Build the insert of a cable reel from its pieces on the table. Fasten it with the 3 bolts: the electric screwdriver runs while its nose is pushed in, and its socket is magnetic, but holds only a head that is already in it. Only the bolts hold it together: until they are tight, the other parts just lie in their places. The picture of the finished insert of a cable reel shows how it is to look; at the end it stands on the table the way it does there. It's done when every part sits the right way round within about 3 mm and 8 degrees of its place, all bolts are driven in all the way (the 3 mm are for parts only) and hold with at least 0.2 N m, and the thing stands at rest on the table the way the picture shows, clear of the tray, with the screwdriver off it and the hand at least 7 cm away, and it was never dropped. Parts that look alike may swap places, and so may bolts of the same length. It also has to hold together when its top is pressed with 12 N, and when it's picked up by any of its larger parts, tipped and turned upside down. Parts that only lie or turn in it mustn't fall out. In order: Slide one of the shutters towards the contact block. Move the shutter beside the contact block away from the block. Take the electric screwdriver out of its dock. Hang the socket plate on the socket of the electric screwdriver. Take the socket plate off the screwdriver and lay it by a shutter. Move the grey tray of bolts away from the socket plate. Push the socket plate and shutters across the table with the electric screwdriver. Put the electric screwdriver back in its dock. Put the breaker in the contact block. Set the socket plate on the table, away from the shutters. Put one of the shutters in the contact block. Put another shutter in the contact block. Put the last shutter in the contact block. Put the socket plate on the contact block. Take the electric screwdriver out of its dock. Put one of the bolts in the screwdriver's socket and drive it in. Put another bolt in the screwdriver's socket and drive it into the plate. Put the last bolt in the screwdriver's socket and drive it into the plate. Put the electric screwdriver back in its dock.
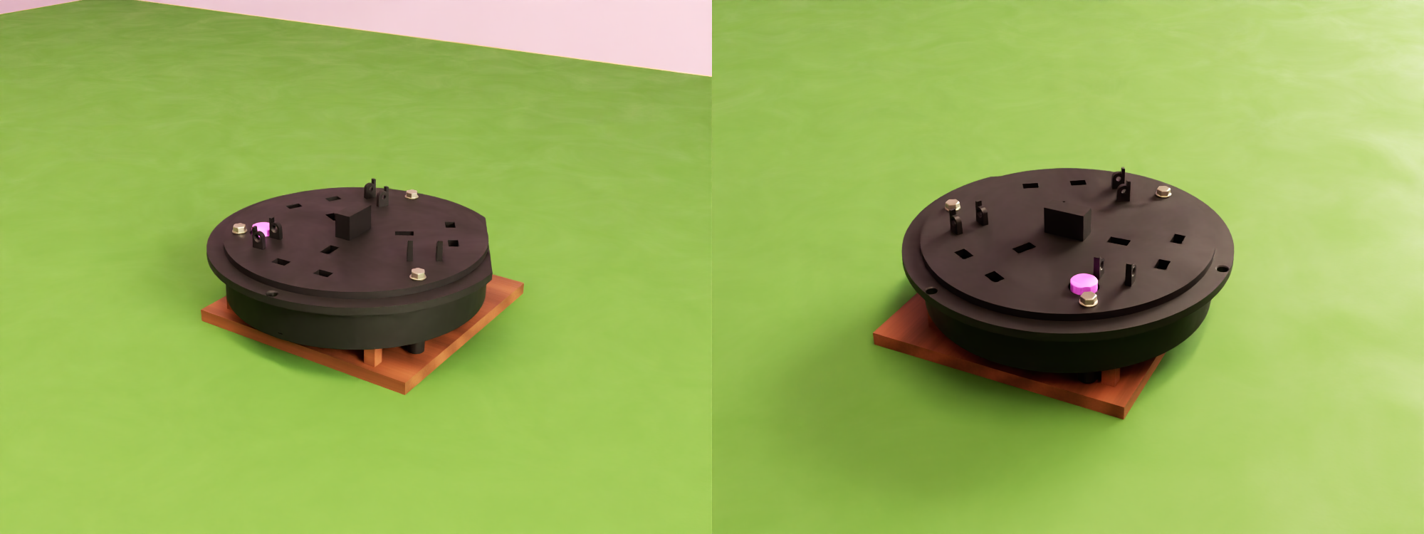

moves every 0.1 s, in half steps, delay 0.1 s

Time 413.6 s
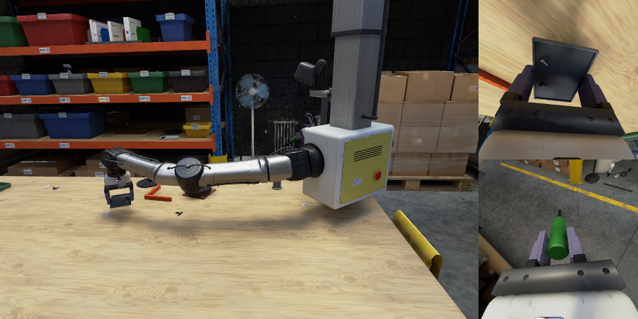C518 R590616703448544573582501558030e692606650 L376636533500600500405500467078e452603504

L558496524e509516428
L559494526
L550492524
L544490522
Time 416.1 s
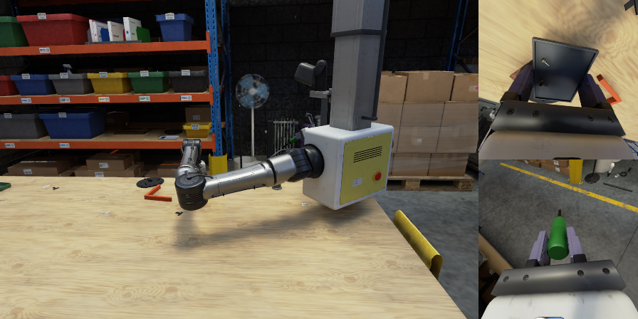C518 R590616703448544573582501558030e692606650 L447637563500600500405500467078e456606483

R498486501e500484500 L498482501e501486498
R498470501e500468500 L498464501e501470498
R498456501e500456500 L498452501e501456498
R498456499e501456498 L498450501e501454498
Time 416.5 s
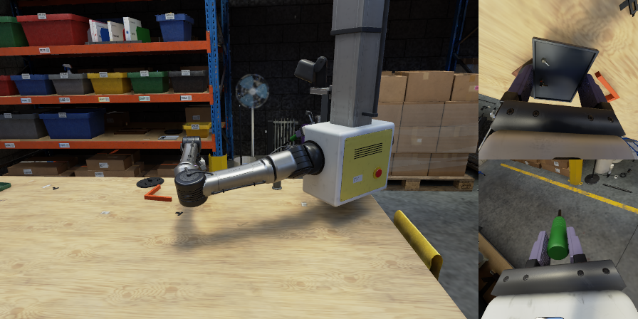C518 R590611703448544573582501558030e692600650 L447631563500600500405500467078e456601483

R500460500e501460498 L498456501e501458498
R500476500 L500470500
L500486500
hold
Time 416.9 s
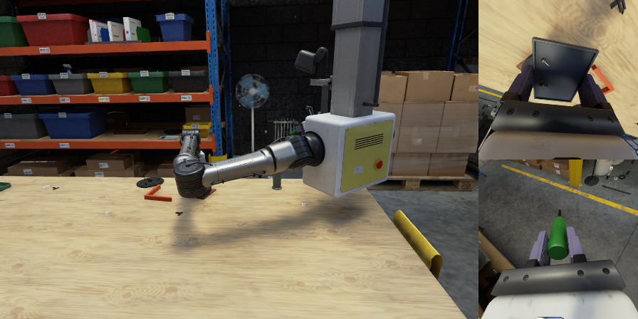C518 R590606703448544573582501558030e692595650 L447626563500600500405500467078e456596483

hold
hold
R498496501
hold
B500499503
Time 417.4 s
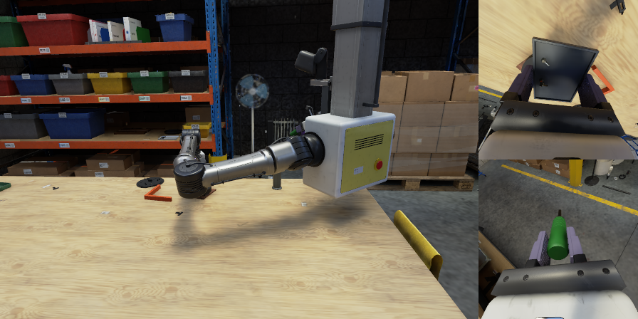C518 R590605703448544573582501558030e692595650 L447626563500600500405500467078e456596483

B501499509
B503498516
B504497524
B505496531
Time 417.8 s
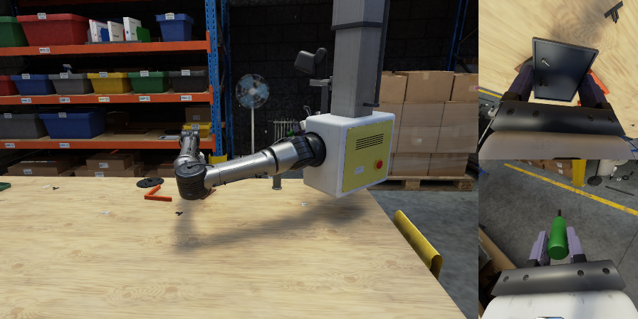C518 R583605704445544571579501561030e687595655 L446626557500600500407500463078e458596478

B506495539
B507494545
B508493551
B509491557
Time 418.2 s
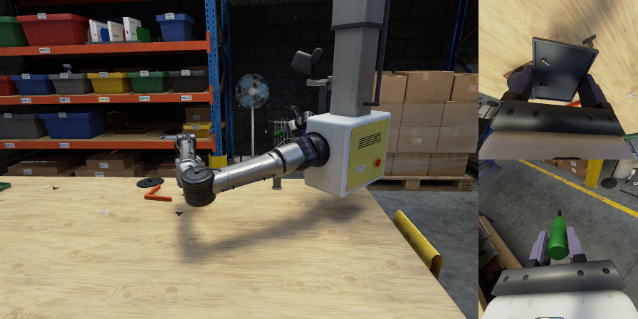C518 R561605704436544563571501571030e671595669 L444626540500600500412500452078e467596464

B510489563
B511488568
B511487572
B510485576
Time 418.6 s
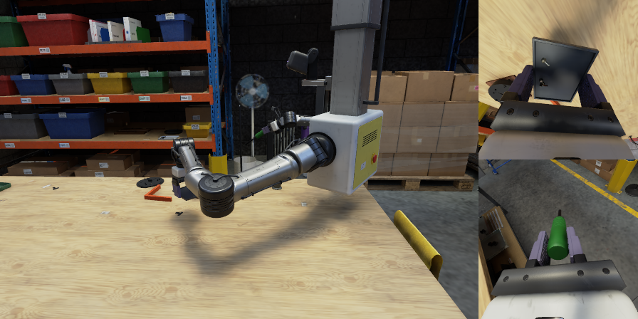C518 R529605699425544549555501583030e644595686 L447626516500600500424500435078e484596445

B510484579
B510482582
B509481584
B508480586
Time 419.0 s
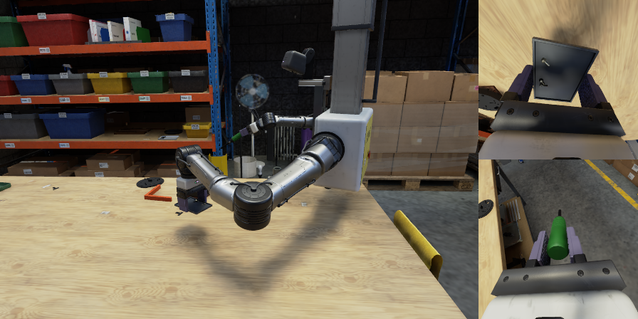C518 R494605685416544530534501594030e609595700 L458626488500600500441500419078e512596428

B507479586
B506479586
B504479585
B502480583
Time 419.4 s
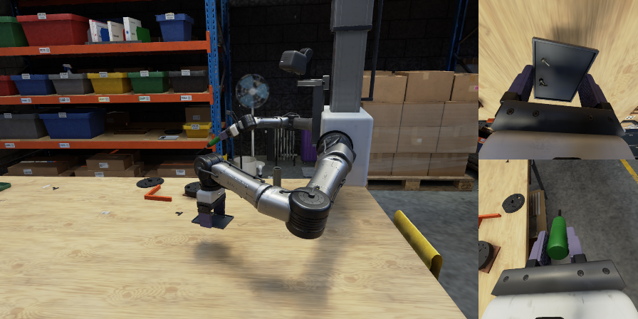C518 R464605663411544508509501600030e571595706 L480626462500600500464500407078e547596418

B501480581
B500481578
B499482575
B498483571
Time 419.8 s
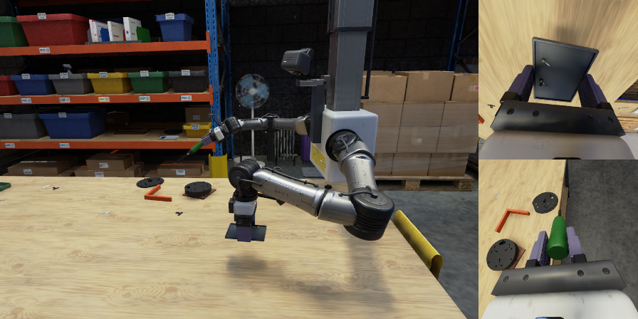C518 R445605635411544487485501599030e539595703 L507626444500600500487500401078e582596417

B497485567
B497487562
B497488556
B497490549
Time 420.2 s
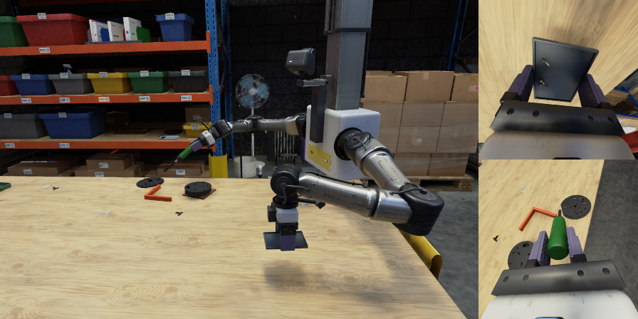C518 R436606610415544470467501594030e516595694 L532626434500600500505500400078e611596421

B497492543
B497493537
B497494530
B498496522
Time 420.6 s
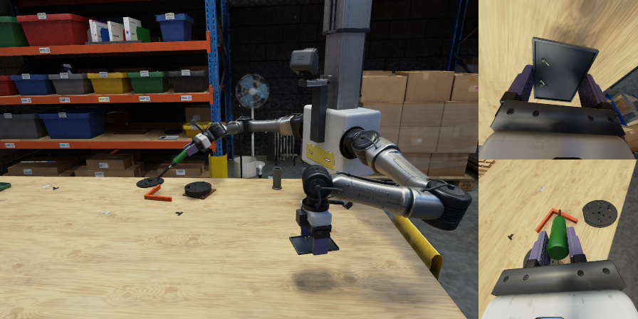C518 R433605594419544461457501590030e503595686 L549626430500600500517500401078e628596426

B499498514
B500499507
hold
hold
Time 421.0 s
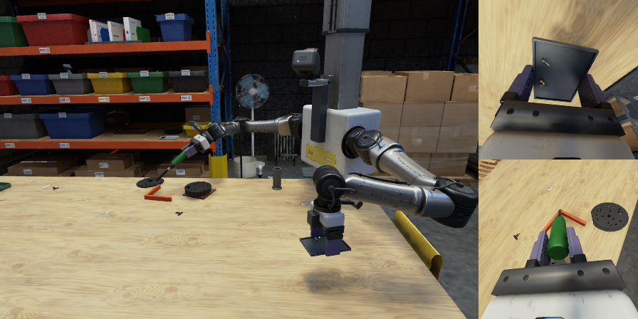C518 R433605590420544459454501589030e500595684 L553626429500600500519500402078e632596427

hold
hold
hold
hold
hold
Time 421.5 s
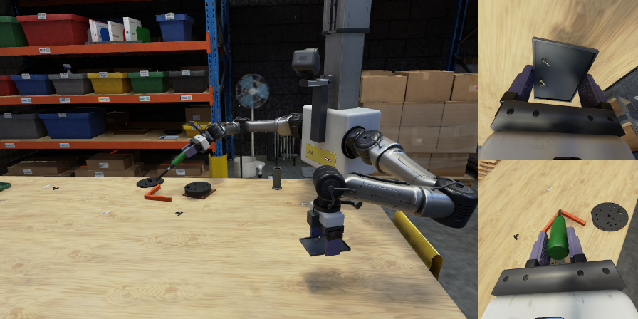C518 R433605590420544459454501589030e500595684 L553626429500600500519500402078e632596427

hold
hold
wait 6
L495494503
L489496510
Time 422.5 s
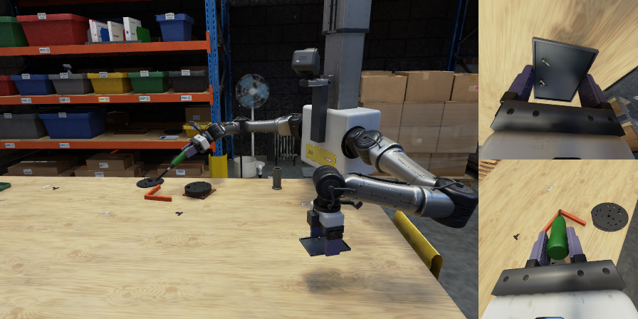C518 R433605590420544459454501589030e500595684 L552626429500600500519500402078e632596427

L480500521
L468504533
L458506547
L450506557
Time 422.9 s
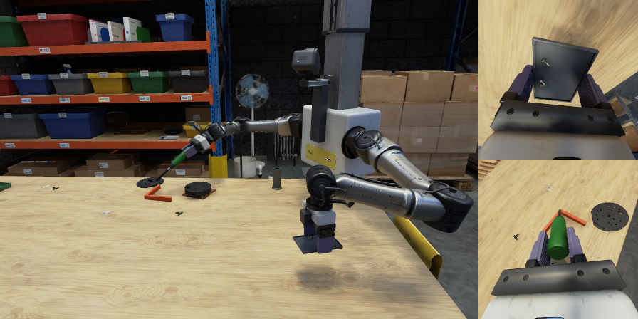C518 R433605590420544459454501589030e500595684 L547628436501600500519500402078e625600427

L446508562e435526503
L446510562e435516503
L446510562e436508506
L446508562e436504508
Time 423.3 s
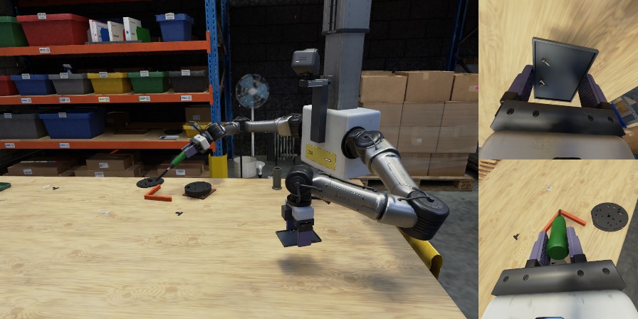C518 R433605590420544459454501589030e500595684 L536631450501600500519500402078e611605428

L446508562e435500510
L449510561e435498510
L448508563
L450506563e433510519
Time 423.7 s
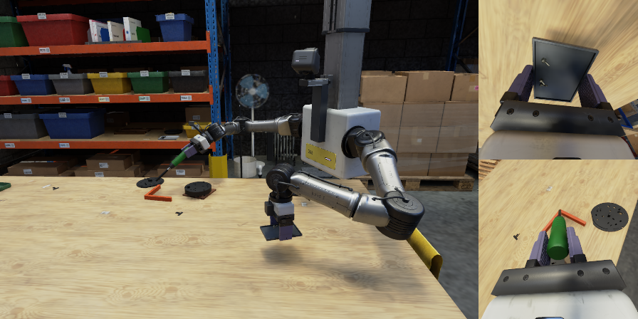C518 R433606590420544459454501589030e500595684 L525634464501600500519500402078e597606431

L447508565e433498519
L446510564
L446510562e430504529
L447508560
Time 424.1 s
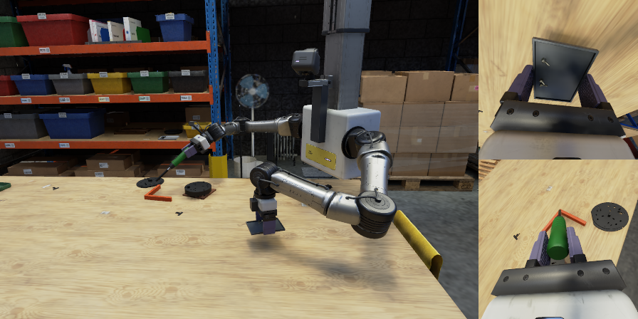C518 R433605590420544459454501589030e500595684 L514638477501600500519500402078e582607437

L445508560
L444512562
L444510562
L446508562
